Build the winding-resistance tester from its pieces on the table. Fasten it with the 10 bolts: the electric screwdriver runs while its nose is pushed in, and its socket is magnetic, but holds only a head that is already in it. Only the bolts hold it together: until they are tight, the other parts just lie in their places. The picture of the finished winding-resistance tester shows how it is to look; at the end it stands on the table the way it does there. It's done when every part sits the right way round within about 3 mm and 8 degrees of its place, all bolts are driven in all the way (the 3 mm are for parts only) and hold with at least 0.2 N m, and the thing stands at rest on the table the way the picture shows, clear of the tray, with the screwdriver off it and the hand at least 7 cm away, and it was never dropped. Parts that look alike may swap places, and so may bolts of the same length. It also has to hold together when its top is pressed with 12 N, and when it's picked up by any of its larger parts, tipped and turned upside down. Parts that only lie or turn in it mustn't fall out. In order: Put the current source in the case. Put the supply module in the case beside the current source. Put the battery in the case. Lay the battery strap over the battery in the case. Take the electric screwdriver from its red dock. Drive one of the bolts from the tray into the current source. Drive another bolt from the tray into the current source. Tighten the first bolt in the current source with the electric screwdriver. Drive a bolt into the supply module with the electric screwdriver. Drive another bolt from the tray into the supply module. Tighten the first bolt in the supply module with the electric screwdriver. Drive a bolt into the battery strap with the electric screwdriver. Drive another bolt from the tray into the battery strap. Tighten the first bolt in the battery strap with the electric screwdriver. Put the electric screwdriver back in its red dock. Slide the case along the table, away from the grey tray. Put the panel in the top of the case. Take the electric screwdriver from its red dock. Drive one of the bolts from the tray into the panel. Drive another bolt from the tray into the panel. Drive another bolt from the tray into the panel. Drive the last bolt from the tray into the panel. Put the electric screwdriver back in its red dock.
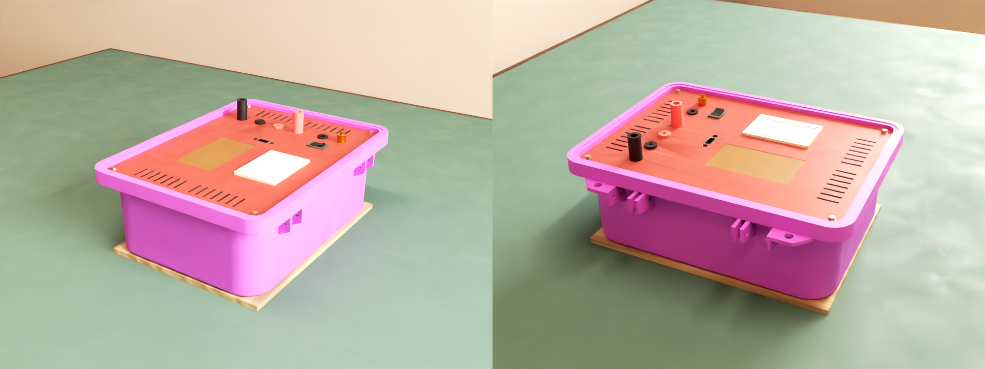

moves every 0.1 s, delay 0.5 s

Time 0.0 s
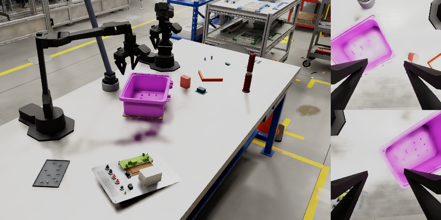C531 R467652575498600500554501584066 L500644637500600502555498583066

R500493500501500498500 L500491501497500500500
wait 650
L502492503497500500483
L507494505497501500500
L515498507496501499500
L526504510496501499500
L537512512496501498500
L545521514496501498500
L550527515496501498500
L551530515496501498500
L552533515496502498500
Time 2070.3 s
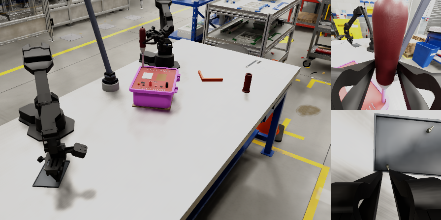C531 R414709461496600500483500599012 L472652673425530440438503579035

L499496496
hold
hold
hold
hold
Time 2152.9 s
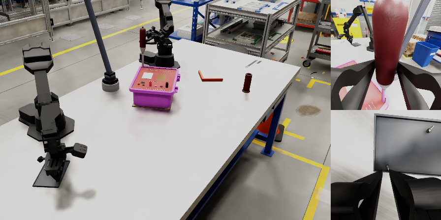C531 R414709461496600500483500599012 L472652673426531441438502579035

hold
hold
hold
hold
hold
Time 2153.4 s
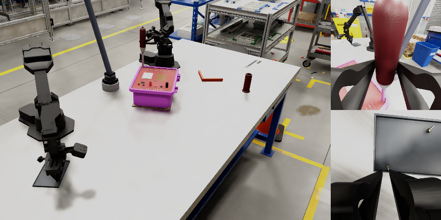C531 R414709461496600500483500599012 L472652673426530441438502579035

hold
hold
hold
hold
hold
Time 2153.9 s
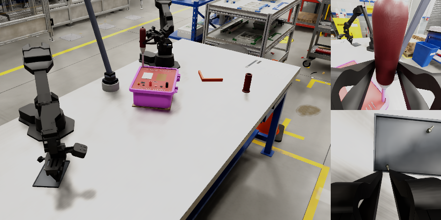C531 R414709461496600500483500599012 L472652673426530441438502579035

hold
hold
hold
hold
hold
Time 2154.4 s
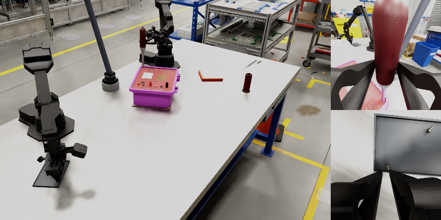C531 R414709461496600500483500599012 L472652673426530441438502579035

hold
hold
hold
hold
hold
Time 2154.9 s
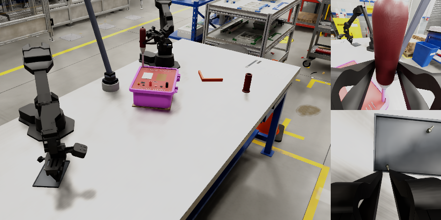C531 R414709461496600500483500599012 L472652673426530441438502579035

hold
hold
hold
hold
hold
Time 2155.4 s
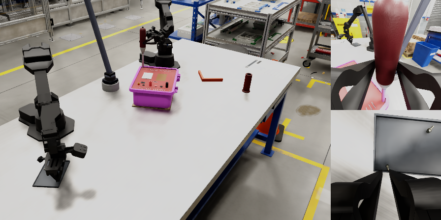C531 R414709461496600500483500599012 L472652673426530441438502579035

hold
hold
hold
hold
hold
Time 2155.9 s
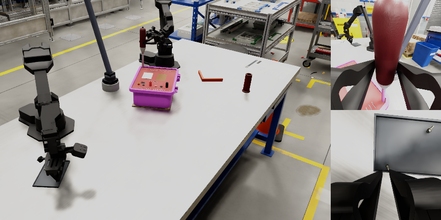C531 R414709461496600500483500599012 L472652673426530441438502579035

hold
hold
hold
hold
L501496501
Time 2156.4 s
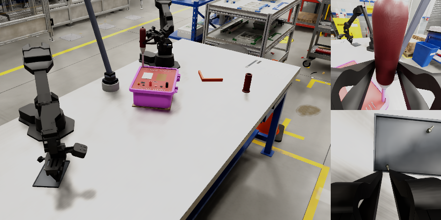C531 R414709461496600500483500599012 L472652673426530441438502579035

hold
hold
L501497501
hold
L500497501
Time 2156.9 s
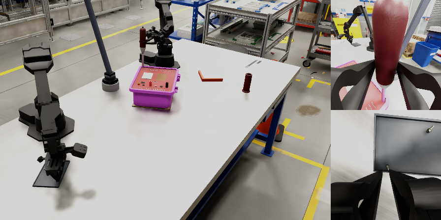C531 R414709461496600500483500599012 L472652673426530441438502579035

hold
hold
L500497501
hold
hold
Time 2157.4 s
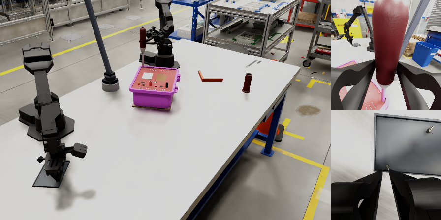C531 R414709461496600500483500599012 L472652673426530440438503579035

hold
hold
hold
hold
hold
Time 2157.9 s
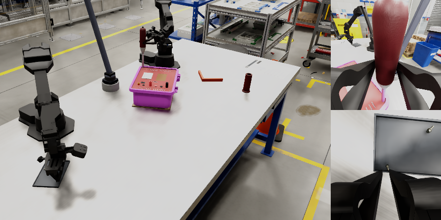C531 R414709461496600500483500599012 L472652673426530440438503578035

hold
hold
hold
hold
hold
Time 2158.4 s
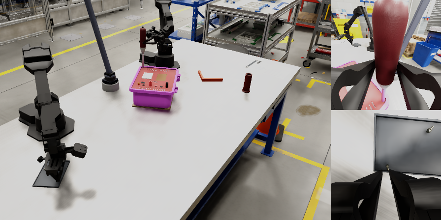C531 R414709461496600500483500599012 L472652673426530440438503578035

hold
hold
hold
hold
hold
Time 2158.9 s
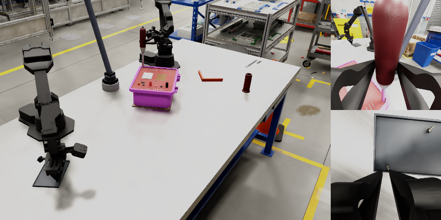C531 R414709461496600500483500599012 L472652673426530440438503578035

hold
hold
hold
hold
hold
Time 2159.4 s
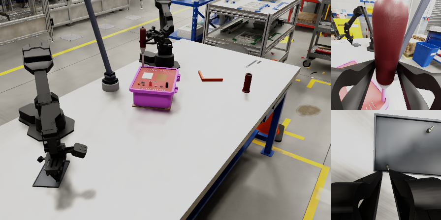C531 R414709461496600500483500599012 L472652673426530440438503578035

hold
hold
hold
hold
hold
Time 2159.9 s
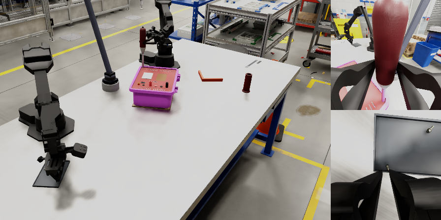C531 R414709461496600500483500599012 L472652673426530440438503578035

L500497501
hold
hold
hold
hold
